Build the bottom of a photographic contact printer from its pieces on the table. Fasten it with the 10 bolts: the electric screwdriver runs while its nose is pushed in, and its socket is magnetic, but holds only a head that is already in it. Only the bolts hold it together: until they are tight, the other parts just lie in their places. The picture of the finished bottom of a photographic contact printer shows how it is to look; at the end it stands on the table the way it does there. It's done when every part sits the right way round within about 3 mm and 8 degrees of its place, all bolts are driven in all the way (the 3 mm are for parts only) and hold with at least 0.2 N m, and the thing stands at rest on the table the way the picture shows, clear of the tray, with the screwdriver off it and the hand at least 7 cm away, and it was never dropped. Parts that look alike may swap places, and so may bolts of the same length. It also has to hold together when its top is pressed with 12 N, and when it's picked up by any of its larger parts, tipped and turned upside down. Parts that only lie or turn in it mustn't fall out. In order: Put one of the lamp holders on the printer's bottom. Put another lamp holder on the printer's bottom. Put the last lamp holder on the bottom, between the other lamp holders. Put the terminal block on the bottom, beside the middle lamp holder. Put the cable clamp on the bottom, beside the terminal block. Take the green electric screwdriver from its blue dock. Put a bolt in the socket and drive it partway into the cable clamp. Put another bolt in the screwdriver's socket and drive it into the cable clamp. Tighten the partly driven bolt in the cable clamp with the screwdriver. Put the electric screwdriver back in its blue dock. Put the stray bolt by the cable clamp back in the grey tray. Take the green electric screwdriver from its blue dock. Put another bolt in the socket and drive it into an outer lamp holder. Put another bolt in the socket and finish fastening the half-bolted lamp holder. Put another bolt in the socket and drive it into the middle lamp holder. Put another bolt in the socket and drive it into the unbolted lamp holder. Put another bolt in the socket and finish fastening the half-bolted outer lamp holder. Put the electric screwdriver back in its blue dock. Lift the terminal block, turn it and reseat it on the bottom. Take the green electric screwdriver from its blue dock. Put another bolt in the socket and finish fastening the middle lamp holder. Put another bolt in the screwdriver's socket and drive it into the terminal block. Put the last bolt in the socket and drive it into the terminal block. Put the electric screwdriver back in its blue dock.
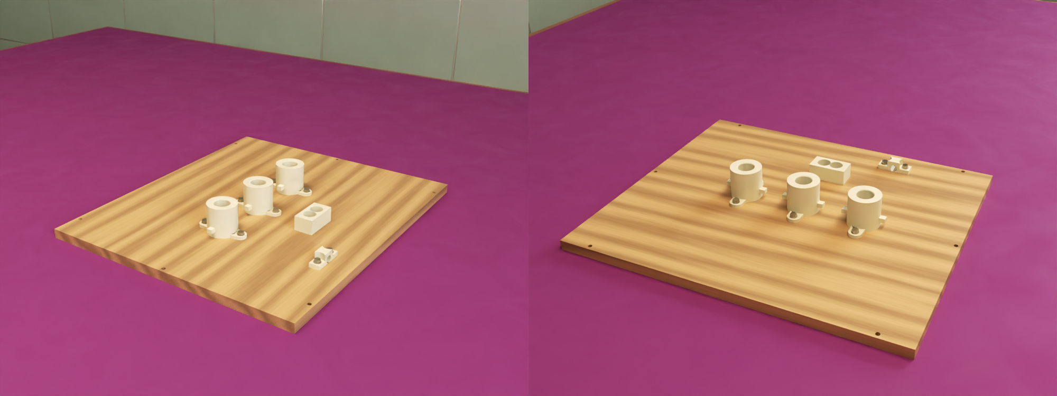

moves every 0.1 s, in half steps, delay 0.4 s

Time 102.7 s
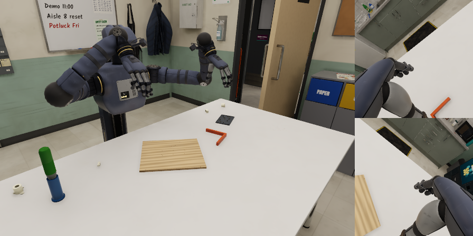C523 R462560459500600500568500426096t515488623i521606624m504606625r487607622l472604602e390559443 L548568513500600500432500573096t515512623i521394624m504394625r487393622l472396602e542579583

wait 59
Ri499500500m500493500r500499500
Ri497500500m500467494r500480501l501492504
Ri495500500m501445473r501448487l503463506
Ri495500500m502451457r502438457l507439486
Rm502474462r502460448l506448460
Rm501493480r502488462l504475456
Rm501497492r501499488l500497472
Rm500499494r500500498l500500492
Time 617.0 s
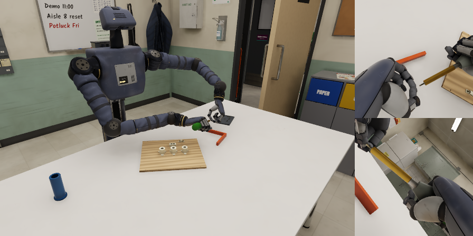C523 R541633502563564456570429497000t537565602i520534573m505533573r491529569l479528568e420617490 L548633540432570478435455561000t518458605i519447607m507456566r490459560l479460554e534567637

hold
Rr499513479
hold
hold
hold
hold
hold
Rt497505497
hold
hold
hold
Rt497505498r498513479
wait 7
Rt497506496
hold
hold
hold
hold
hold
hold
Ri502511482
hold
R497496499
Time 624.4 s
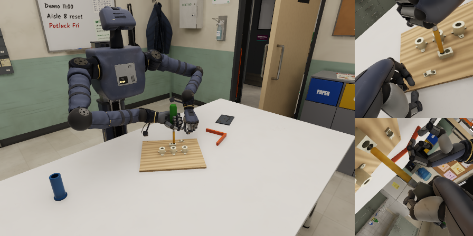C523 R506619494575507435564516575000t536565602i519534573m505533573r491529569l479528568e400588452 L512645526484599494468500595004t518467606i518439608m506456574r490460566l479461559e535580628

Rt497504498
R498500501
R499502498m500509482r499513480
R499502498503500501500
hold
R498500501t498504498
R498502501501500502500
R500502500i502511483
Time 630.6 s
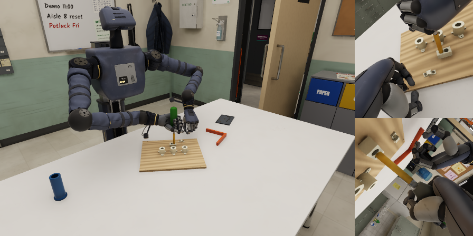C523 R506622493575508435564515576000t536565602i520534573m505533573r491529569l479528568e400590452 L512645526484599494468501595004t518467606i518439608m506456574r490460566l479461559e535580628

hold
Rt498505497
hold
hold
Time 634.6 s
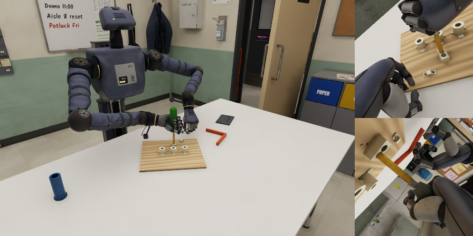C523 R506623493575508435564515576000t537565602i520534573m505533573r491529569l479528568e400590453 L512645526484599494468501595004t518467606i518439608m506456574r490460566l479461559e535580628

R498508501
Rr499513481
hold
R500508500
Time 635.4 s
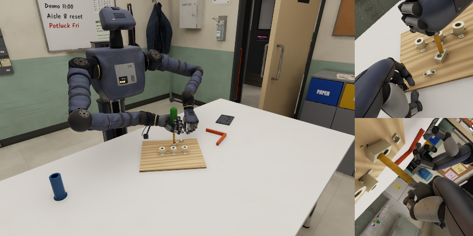C523 R506623493575509435564515576000t537565602i520534573m505533573r491529569l479528568e400590453 L512645526484599494468501595004t518467606i518439608m506456574r490460566l479461559e535580628

hold
hold
hold
hold
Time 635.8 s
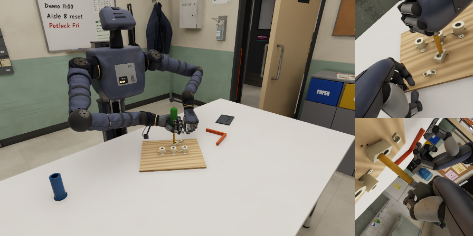C523 R506623493575509435564515576000t537565602i520534573m505533573r491529569l479528568e400590453 L512645526484599494468501595004t518467606i518439608m506456574r490460566l479461559e535580628

R497508499
hold
hold
hold
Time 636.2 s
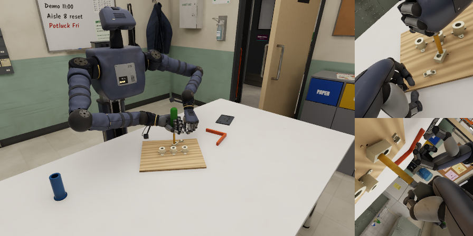C523 R506623493575509435564515576000t537565602i520534573m505533573r491529569l479528568e400590453 L512645526484599494468501595004t518467606i518439608m506456574r490460566l479461559e535580628

hold
hold
hold
hold
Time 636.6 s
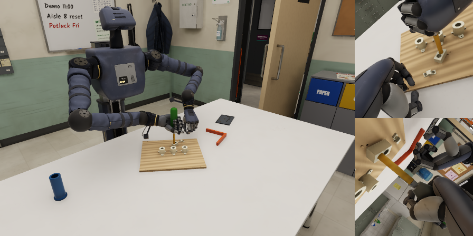C523 R506623493575509435564515576000t537565602i520534573m505533573r491529569l479528568e400590453 L512645526484599494468501595004t518467606i518439608m506456574r490460566l479461559e535580628

hold
hold
hold
Rr499513480
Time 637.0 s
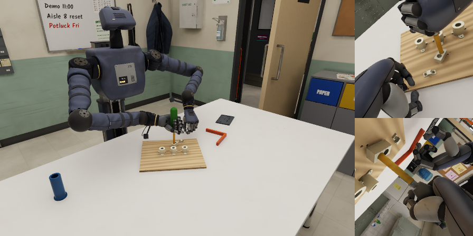C523 R506623493575509435564515576000t537565602i520534573m505533573r491529569l479528568e400590453 L512645526484599494468501595004t518467606i518439608m506456574r490460566l479461559e535580628

hold
hold
hold
hold
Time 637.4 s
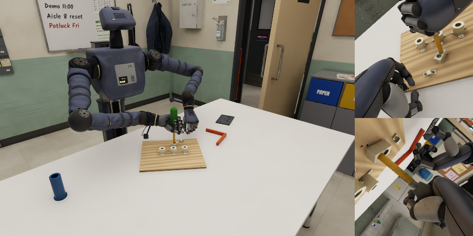C523 R506623493575509435564515576000t537565602i520534573m505533573r491529569l479528568e400590453 L512645526484599494468501595004t518467606i518439608m506456574r490460566l479461559e535580628

hold
hold
hold
hold
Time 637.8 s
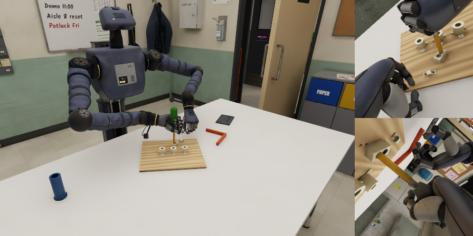C523 R506623493575510435564515576000t537565602i520534573m505533573r491529569l479528568e400590453 L512645526484599494468501595004t518467606i518439608m506456574r490460566l479461559e535580628

hold
hold
Rl499513478
hold
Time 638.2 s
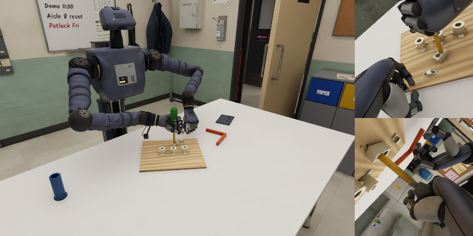C523 R506623493575509435564515576000t537565602i520534573m505533573r491529569l479528568e400590453 L512645526484599494468501595004t518467606i518439608m506456574r490460566l479461559e535580628

hold
hold
Rt497505497
hold
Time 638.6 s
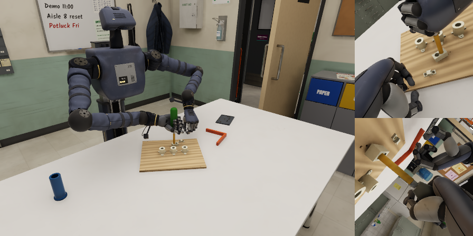C523 R506623493575509435564515576000t537565602i520534573m505533573r491529569l479528568e400590453 L512645527484599494468501595004t518467606i518439608m506456574r490460566l479461559e535580628

hold
hold
hold
R501508497
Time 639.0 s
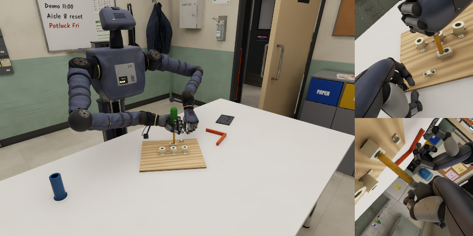C523 R506623493575509435564515576000t537565602i520534573m505533573r491529569l479528568e400590453 L512645526484599494468501595004t518467606i518439608m506456574r490460566l479461559e535580628

hold
hold
Rl498513478
hold
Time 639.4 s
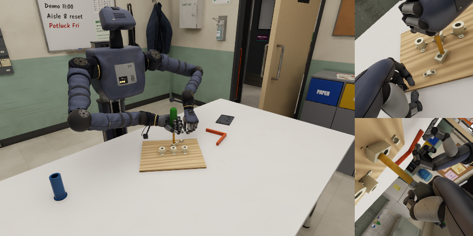C523 R506623493576510436563514576000t537565602i520535573m505533573r491529569l479528568e400590453 L512645526484599494468501595004t518467606i518439608m506456574r490460566l479461559e535580628

hold
hold
hold
hold
